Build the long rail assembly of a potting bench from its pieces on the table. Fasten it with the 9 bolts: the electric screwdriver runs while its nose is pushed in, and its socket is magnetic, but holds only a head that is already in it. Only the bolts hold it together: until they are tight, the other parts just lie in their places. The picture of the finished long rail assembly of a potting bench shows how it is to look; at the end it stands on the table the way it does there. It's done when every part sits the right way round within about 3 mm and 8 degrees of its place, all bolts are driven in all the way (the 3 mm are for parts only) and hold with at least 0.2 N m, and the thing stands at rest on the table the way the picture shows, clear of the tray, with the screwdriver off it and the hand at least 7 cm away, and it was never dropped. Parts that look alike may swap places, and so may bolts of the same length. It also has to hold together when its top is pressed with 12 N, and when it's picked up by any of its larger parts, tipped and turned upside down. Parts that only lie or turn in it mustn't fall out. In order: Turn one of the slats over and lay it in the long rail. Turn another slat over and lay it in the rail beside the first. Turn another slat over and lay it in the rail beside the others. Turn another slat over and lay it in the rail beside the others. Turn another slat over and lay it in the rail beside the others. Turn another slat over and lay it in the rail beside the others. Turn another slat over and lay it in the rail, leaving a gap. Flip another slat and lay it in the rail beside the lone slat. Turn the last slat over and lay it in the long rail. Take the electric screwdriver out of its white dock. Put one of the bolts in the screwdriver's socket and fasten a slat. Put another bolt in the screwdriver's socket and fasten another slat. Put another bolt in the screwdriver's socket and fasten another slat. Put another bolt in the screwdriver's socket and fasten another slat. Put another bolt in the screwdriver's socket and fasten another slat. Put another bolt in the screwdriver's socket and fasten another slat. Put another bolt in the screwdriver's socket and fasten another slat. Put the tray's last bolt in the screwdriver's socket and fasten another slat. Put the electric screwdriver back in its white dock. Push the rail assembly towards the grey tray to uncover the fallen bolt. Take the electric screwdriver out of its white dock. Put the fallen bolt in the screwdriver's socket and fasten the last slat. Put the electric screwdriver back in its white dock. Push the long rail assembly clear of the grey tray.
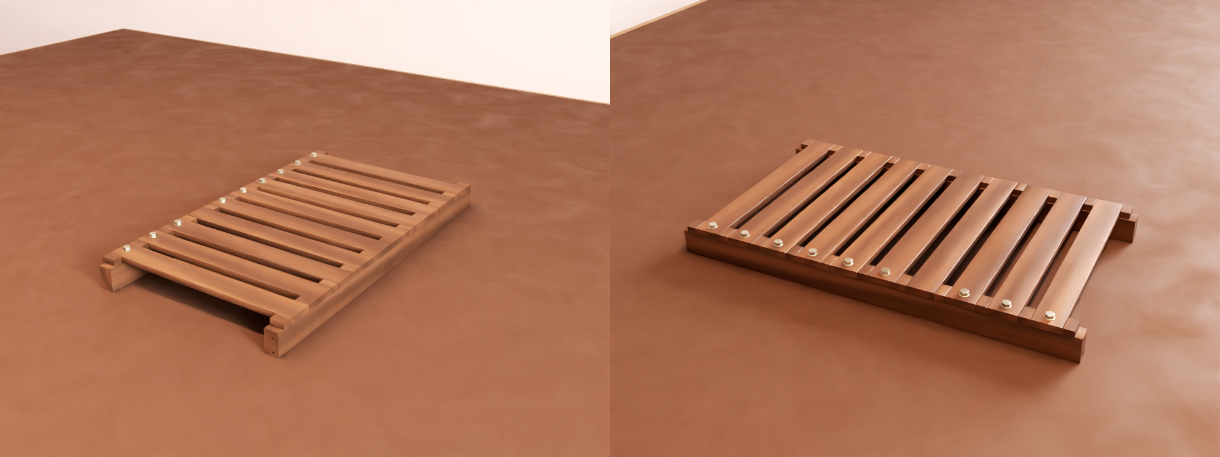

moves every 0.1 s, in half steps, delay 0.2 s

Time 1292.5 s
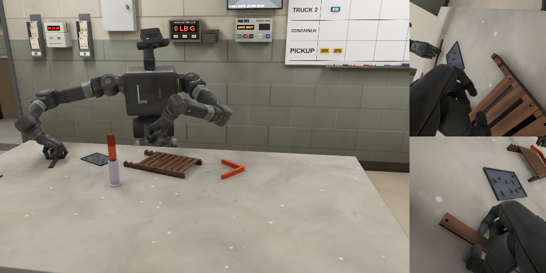C518 R316656637506600497599494513007t517532605i518564607m506543565r490541558l479540553e291596709 L442637626494596473584491446015t517475606i517432608m507457574r490460566l479461560e519612678

R500492502m500501499 L523478507488504517500
R500490502t500506498i501493498r499501499 L524478505488506517500
R504482502r499501499 L522478505488506519500t500501500
R504466500 L524478505488504519500
